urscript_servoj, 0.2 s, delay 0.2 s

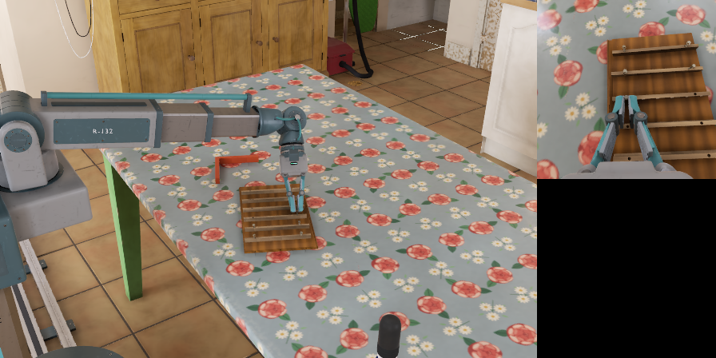R joints 9 80 108 109 -36 -93 -68, 646 -225 34, -27 -56 -79, -89 46 -2, 6. Torso joints 605. Base. Camera -124 -1386 914, 44 75 -50, 86 -52 -2
servoj([0.1515, 1.3893, 0.108, 0.109, -0.6282, -1.6166, -1.1862])
rq_move(239)
set_torso([0.605])
set_base([0.000, 0.000, 0.0000])

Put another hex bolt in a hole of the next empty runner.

servoj([0.1530, 1.3849, 0.109, 0.109, -0.6281, -1.6121, -1.1848])
rq_move(241)
